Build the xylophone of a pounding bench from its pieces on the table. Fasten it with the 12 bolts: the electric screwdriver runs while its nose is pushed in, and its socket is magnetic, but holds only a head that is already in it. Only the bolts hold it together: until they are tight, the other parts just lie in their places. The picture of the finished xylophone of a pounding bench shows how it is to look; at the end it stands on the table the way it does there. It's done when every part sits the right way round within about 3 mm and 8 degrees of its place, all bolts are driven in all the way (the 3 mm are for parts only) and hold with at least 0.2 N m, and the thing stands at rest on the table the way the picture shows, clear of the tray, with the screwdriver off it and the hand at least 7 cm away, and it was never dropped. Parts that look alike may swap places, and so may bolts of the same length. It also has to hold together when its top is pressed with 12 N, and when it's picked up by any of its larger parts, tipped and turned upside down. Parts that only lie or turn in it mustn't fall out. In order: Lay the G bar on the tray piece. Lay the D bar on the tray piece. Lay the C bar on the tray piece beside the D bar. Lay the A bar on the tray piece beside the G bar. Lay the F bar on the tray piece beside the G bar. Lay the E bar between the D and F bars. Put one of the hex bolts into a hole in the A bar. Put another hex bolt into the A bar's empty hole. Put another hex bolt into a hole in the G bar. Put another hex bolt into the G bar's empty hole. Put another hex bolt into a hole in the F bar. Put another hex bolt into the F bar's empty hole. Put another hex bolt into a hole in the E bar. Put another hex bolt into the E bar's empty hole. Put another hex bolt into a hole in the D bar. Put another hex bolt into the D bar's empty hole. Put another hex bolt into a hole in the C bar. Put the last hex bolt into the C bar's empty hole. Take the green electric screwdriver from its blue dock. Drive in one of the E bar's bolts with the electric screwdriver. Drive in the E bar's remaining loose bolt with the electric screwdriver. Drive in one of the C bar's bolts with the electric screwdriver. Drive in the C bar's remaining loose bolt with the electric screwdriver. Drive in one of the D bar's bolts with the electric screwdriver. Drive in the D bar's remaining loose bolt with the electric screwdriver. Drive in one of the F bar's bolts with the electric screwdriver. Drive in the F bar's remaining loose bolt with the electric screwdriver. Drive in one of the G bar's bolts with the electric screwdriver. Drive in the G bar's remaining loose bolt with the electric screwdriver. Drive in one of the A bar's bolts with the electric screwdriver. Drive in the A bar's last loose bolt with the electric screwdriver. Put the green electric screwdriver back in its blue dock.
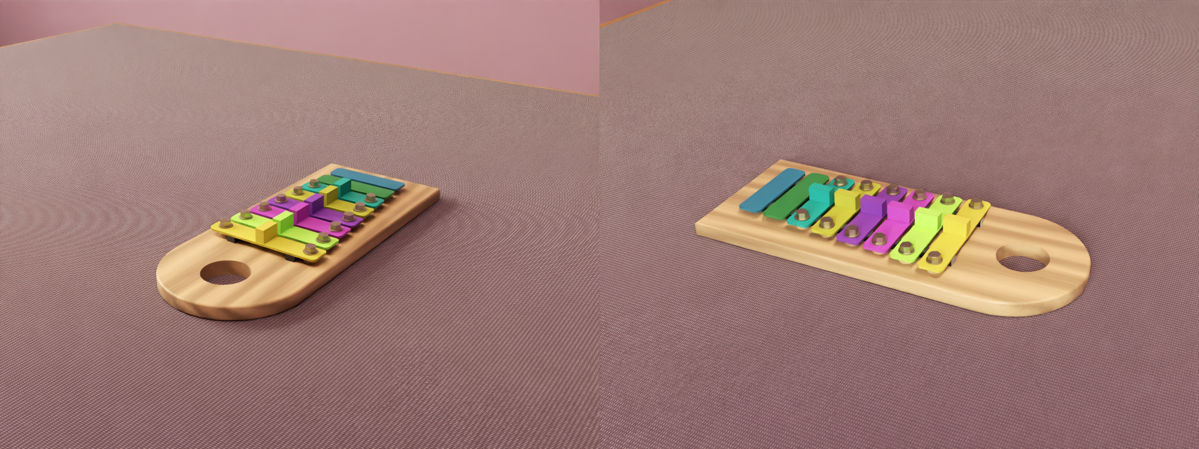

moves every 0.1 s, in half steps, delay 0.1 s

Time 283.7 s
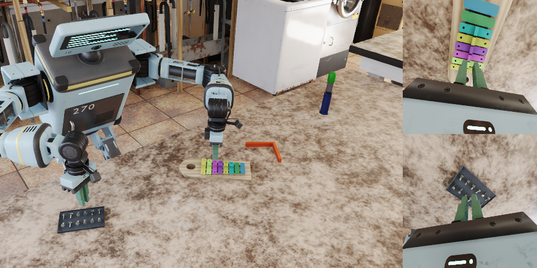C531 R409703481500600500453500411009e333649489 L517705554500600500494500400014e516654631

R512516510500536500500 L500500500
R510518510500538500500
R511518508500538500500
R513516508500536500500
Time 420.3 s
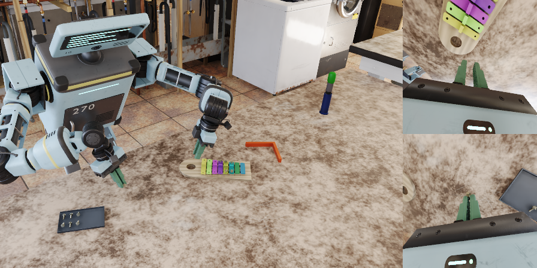C531 R438704507538592499447521418004e345677494 L496696540468595501525510404016e509661614

R550484525487472482500 L459478465504488513500
R552482525485472483500 L459480465506488513500
R553482523485474483500 L459480467505488515500
R553482523485474483500 L457480466506488513500
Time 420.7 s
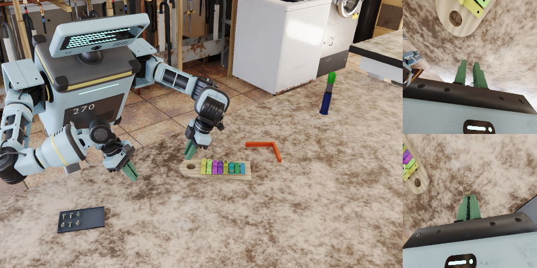C531 R449700513550587499468517407004e351677495 L487691533458591502532516407016e505660606

R549482523483476483500 L459480467506488513500
R549484523481476482500 L459478467506488513500
R549486525483476483500 L461478469506488513500e479486470
R545486522485478483500 L463482469506488513500
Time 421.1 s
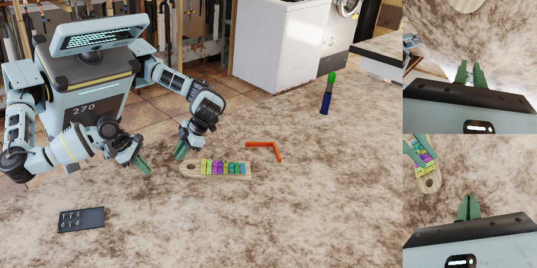C531 R460697518561579498487507401004e357677496 L478687525449586502538524411016e500659599

R535488518486482487500 L466490474506490511500
R528494515488488490500 L469502480505494507500
R515496509 L473512489501496504500
R504498503498498498500 L478518496
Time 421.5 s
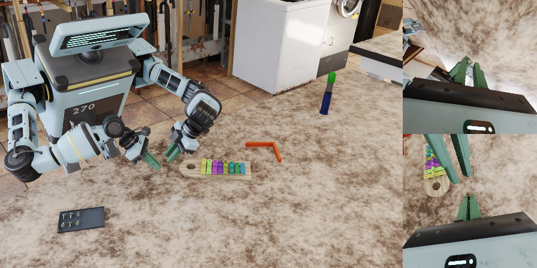C531 R466695521567574498497500400004e360677498 L472686521444583502541529414016e496659595

L486518500
L490516500
L494510501
hold
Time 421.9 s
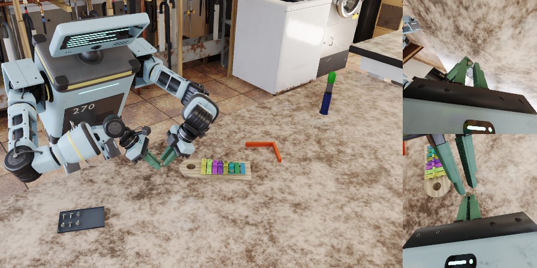C531 R466695521567574498497500400004e360677498 L469690521444583501541529414016e496661595

hold
L500500500
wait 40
L496504499498504500500
L494508499496506497500
L492510501496506497500
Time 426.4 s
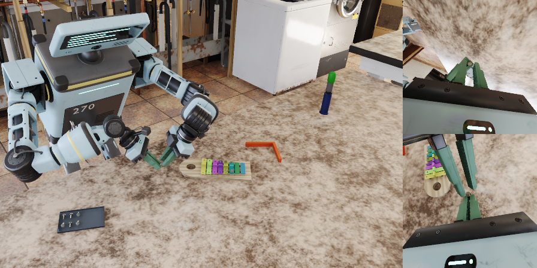C531 R466695521567574498497500400004e360677498 L469690521445583501540528412016e496662595

L494508501
hold
L498502500
L498500500500500500484
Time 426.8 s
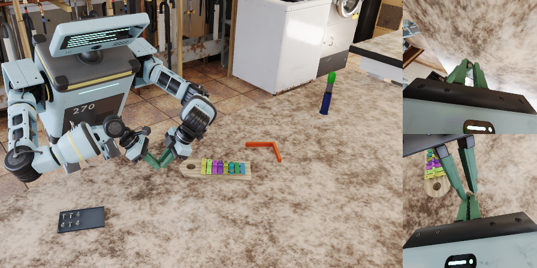C531 R466695521567574498497500400004e360677498 L468691521445584501539527412016e496663595

hold
L500500500
hold
R500500500500500500514
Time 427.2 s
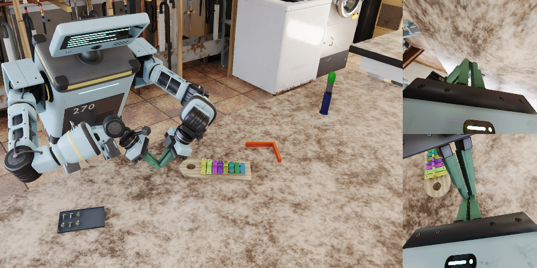C531 R466695521567574498497500400004e360677498 L468691521445584501538527412007e496663595

R500500500500500500506
hold
hold
hold
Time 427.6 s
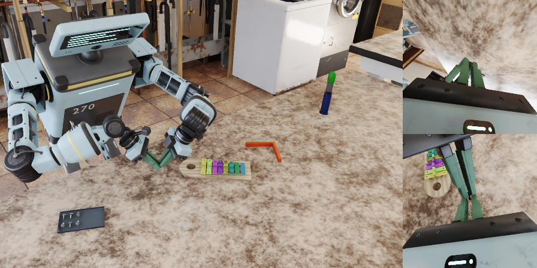C531 R466695521567574498497500400010e360677498 L468692521445584501539527412007e496663595

R496496501 L504494501
R488492500 L508488499
R478490496502502502500 L516482501
R469492491505504505500e478488488 L524480504498502498500
R460496483509510508500 L535486508497504493500
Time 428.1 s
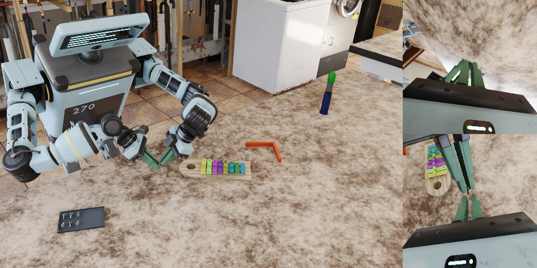C531 R462693521566575498496501400010e357676496 L470689521445584502538527412007e496660595

R451500475512516510500 L541496511495508491500
R447508466516520513500 L546506518494510487500
R448516461520524516500 L547514522493512484500
R446520460519528518500 L549520525493514484500
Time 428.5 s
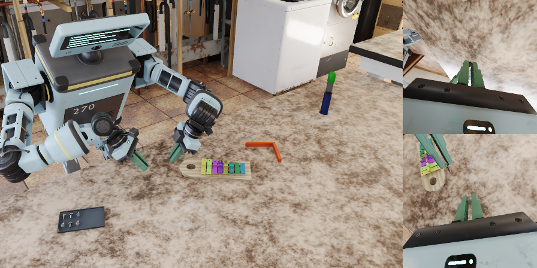C531 R452694514560580498483510402010e349675494 L479688524452588501535520409007e500659599

R444518458519528520500 L551522523495514485500e520494526
R444518458519528520500 L550522525495514483500
R446520458517528517500 L550520525493514483500
R444520458515528517500 L550522525495514483500
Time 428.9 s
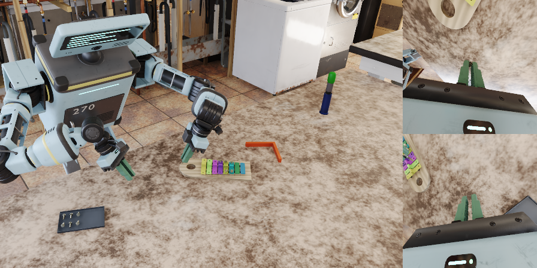C531 R440698506548588499461520410010e341675493 L490693530463593501527512404007e504659605

R444520458515530519500 L551522523496514485500
R447520456513530518500 L549522521496514485500
R447520456513530518500 L551520523495514483500
R447518456511532518500e472488497 L550520525495516483500
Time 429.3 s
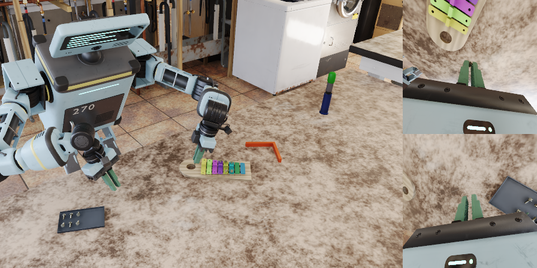C531 R428703496536593499440522423010e335674493 L501698535475597501518506402007e507660610

R447518456511532518500 L548518527497516483500
R447518456509532518500 L549520525497514483500
R446520458509532518500 L549522523496514485500
R446518458507532517500 L549522523498514486500
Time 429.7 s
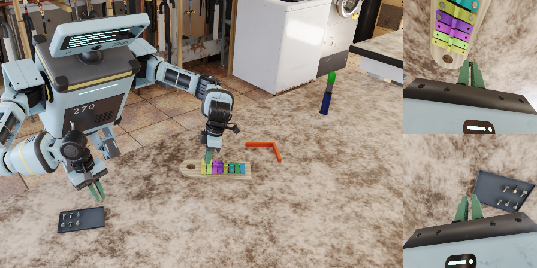C531 R417706487523597499421518442010e329672492 L511702540487599500507501400007e510660616

R446518458507532517500 L547522522499514484500
R447516456505532519500 L538522517498512486500
R446516458503532519500 L530524513500510490500e507500517
R452518461503530517500 L519526507499506494500
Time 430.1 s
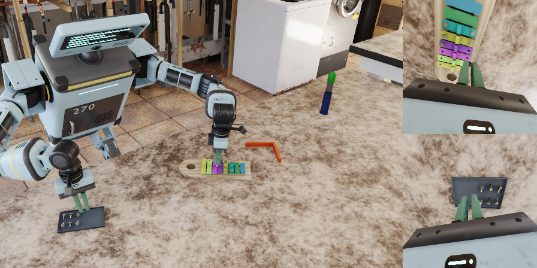C531 R405710478510600500407509463010e326671492 L520707544497600500497500400007e512661620

R457522466502526514500 L511526506
R472526477500518510500 L504524503500502498500
R482528487501512506500 L502516500
R491524494 L500508500
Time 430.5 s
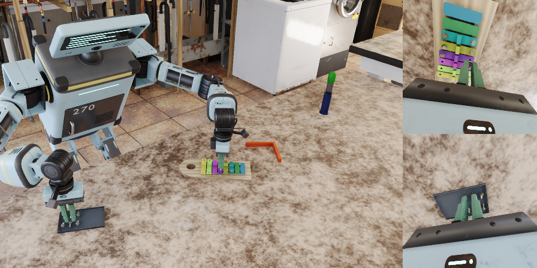C531 R398715472501600500402501480010e324672493 L522712545500600500494500400007e512663621

R498518500
R502510502 L500500500
R500504500
hold
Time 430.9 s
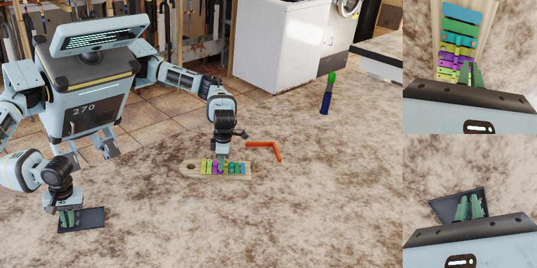C531 R397718471500600500402500481010e324673493 L523713545500600500495500400007e512663622

R500500500
hold
hold
R500500500
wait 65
L500502500
R500502502 L498506500
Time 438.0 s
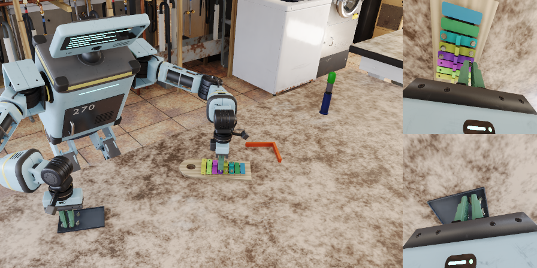C531 R397718471500600500402500481010e324673493 L522713545500600500495500400007e512663622

R502504502 L496510499
R500508502 L498508500
R500510502 L502504500
R500510500
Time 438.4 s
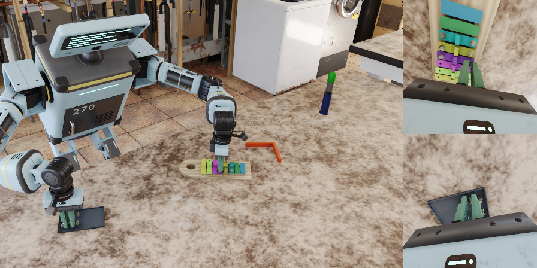C531 R397720472500600500402500481010e324674493 L522714545500600500495500400007e512664621

R500510500
R500508500 L498500502
R500506500 L498502502
L500508500
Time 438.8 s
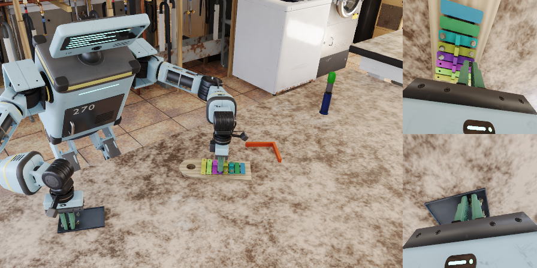C531 R397722472500600500402500481010e324674493 L522715546500600500495500400007e512664622

R500500500500500500490 L502512498
hold
L502502500
L500502502
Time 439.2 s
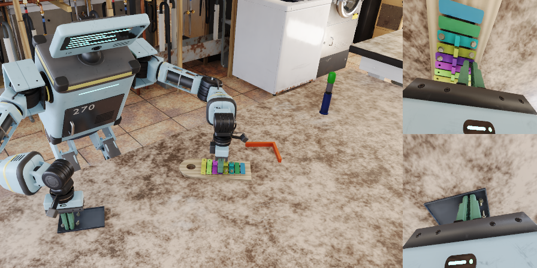C531 R397722472500600500402500481004e324674493 L522716545500600500495500400007e512664622

L498502502
L500502500
hold
L500502498
hold
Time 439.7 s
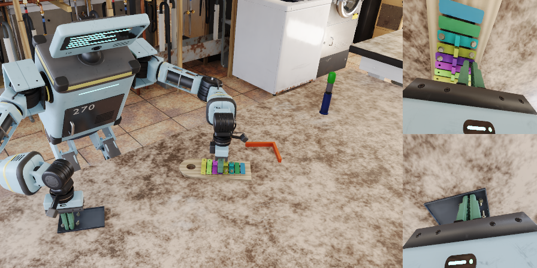C531 R397722472500600500402500481004e324674493 L522716545500600500495500400007e512665622

hold
hold
Re505518507 Le477570490
hold
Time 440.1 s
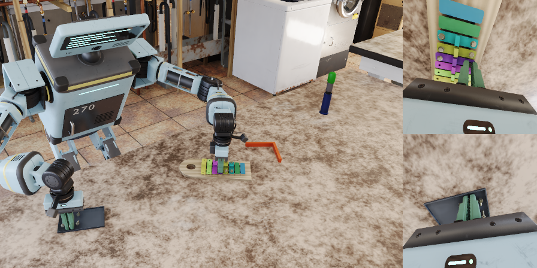C531 R397721472500600500402500481004e324676494 L522716545500600500494500400007e510668621

hold
L502504502
hold
hold
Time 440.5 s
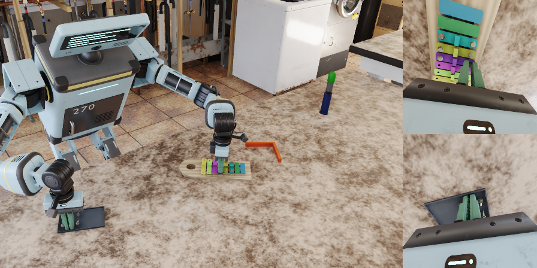C531 R397721472500600500402500481004e324677494 L522716545500600500495500400007e509673620

hold
hold
hold
hold
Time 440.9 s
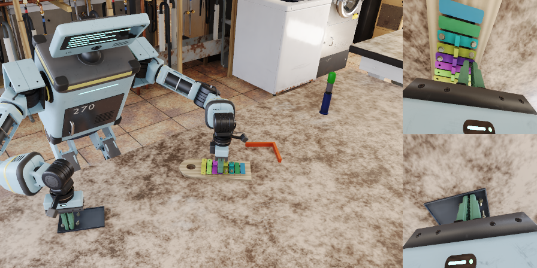C531 R397721472500600500402500481004e324677494 L522716545500600500495500400007e509673620

hold
hold
hold
hold
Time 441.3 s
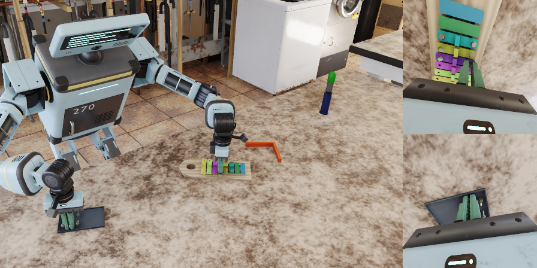C531 R397721472500600500402500481004e324677494 L522716545500600500495500400007e509673620

hold
hold
hold
hold
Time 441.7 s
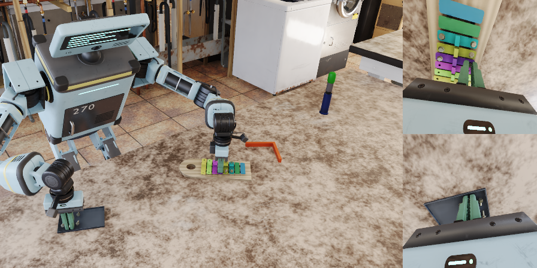C531 R397721472500600500402500481004e324677494 L522716545500600500495500400007e509673620

hold
hold
hold
hold
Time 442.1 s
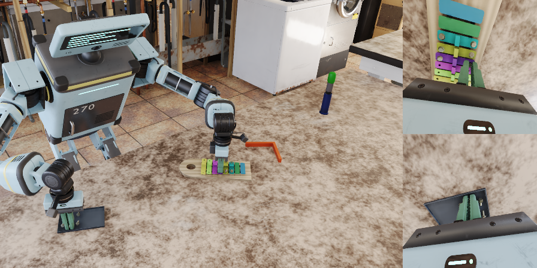C531 R397721472500600500402500481004e324677494 L522716545500600500495500400007e509673620

hold
L500502500500500500514
L500502500500500500509
hold
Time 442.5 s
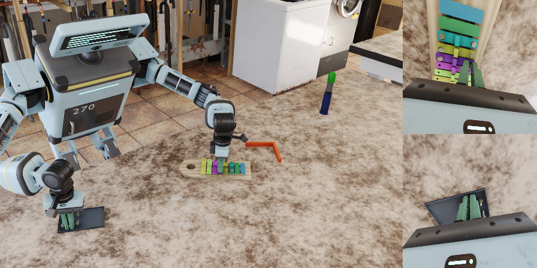C531 R397722472500600500402500481004e324677494 L522716545500600500495500400020e509673620

hold
hold
R500496500 L500494500
R502488500 L500488500
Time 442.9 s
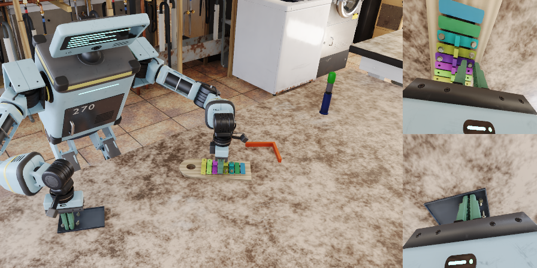C531 R397721472500600500402500481004e324677494 L522716545500600500495500400016e509673620

R506476503 L496478499498500500500
R511470506502502500500 L490470496496500501500
R524466516506504499500 L477464492493502503500
R540466527513506498500e534486492 L466464488489504502500
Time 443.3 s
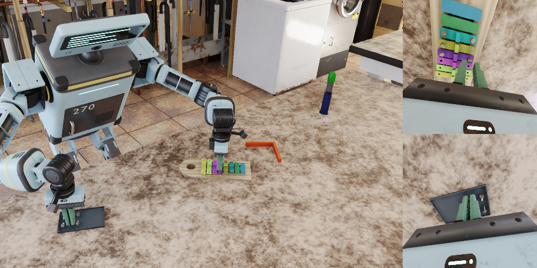C531 R400715474500600502402501483004e327675493 L520710545499600497494497400016e509672621

R556470540519510497500e546480490 L454468486486504502500
R568474550521512497500e554480491 L446472485483504503500
R576478556523512496500e560482494 L440474484483504505500
R578478556525512496500 L440474484483504505500
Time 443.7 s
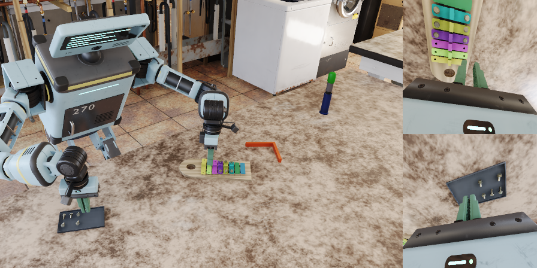C531 R414709484503598517401505491004e338671492 L508703541497599485491485401016e510673622

R578478556525512498500 L440472482481504503500
R580480556523512498500 L439474479481504503500
R580480556523512498500 L438472481481504503500
R580480554525512498500 L440470484481504503500
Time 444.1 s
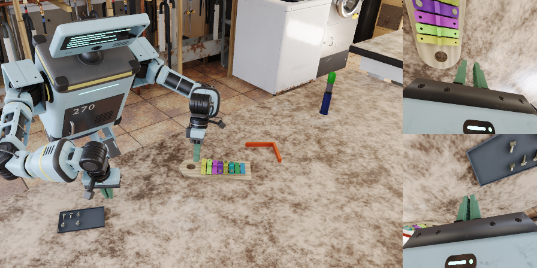C531 R430705496507594534400507501004e354671494 L495697537495596472489472405016e509675622

R580478554524512500500 L440468484481504503500e496502497
R580478554524512500500 L440470484481506503500
R580478554524512500500 L440472482481506503500
R578480556526510500500 L438474481481504503500
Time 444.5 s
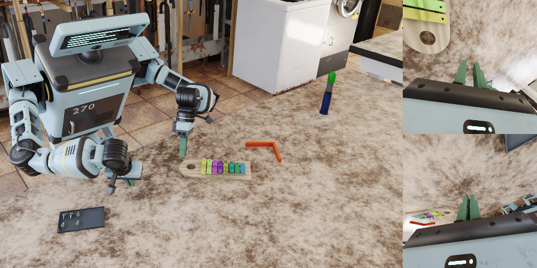C531 R448700508510586550401505511004e370670499 L482691533492591459486458410016e508676621

R574478553524510500500 L441474480481504503500
R572478551522510502500 L443474480483504503500
R562482543518508501500 L452482482486504502500
R547488534514506500500 L463494481487502502500
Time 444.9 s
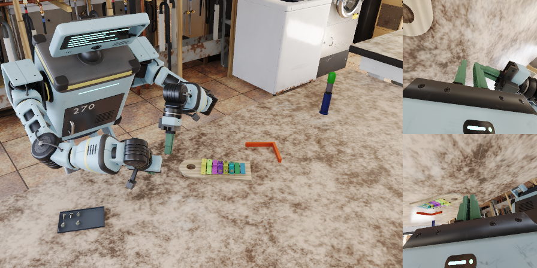C531 R463696519512577563402501518004e384668506 L471686529490585448484447416016e505678617

R527494519508504501500 L475508481
L487516483496500499500
L495518485
R500500500 L496516487
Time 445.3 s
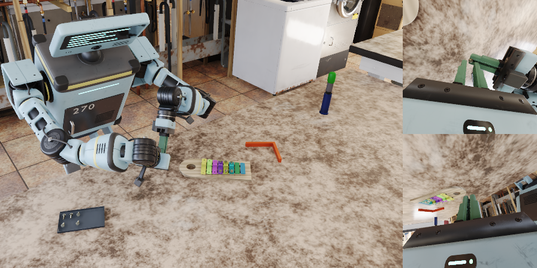C531 R466695521513575565402500520004e387667509 L467688525489583445484444419016e503681615

L499510494
hold
hold
hold
hold
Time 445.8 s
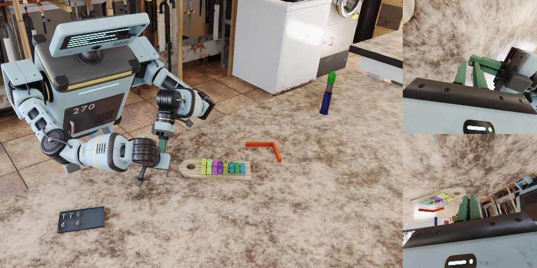C531 R466695521513575565402500520004e387667509 L467690525489583445484444419016e503681615

L500500500
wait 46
L500500500500500502500
L501504496497500504500
L501508492495498505500
L500510490
L497508491
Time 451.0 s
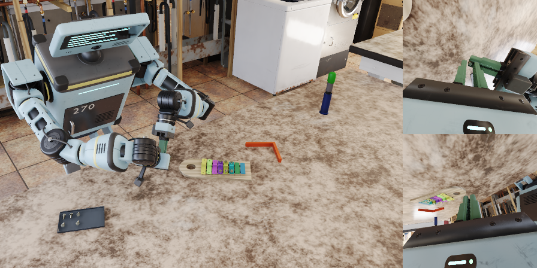C531 R466695521513575565402500520004e387667509 L467691524487581443486442420016e503683616

L497506495
hold
hold
L500500500500500502484
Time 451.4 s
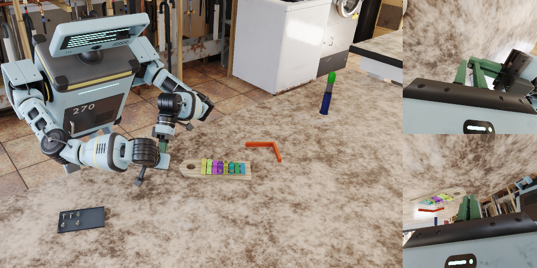C531 R466695521513575565402500520004e387667509 L467692523487581443486442420016e502683616

hold
hold
hold
R500500500500500500514
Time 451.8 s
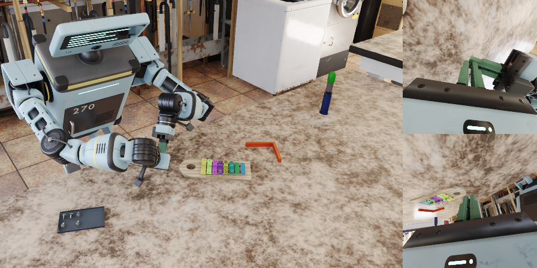C531 R466695521513575565402500520004e387667509 L467692523487581443487442420007e502684616

R500500500500500500506
hold
hold
R500498498 L500498502
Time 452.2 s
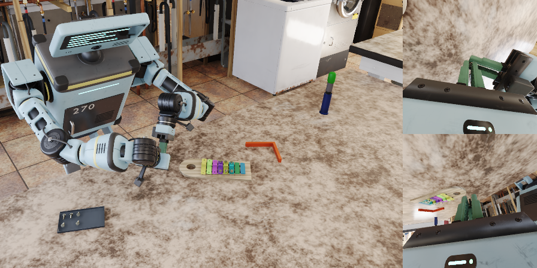C531 R466695521513575565402500520010e387667509 L467692523487581443487442420007e502684616

R497494491 L501492506e508490503
R491490482 L506486513
R484490473498498500500 L511482518502498498500
R469494466492496501500 L518484525506498499500
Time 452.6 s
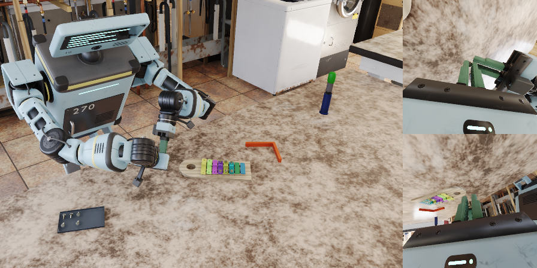C531 R464693518513575565402500519010e386665508 L468689525487581443487442420007e504682617

R452502463486494502500 L531494534513498498500
R433510462482492501500 L544506540516498499500
R420518460477488502500e426502457 L556516542519498497500
R414522459475486504500 L560524543521496497500
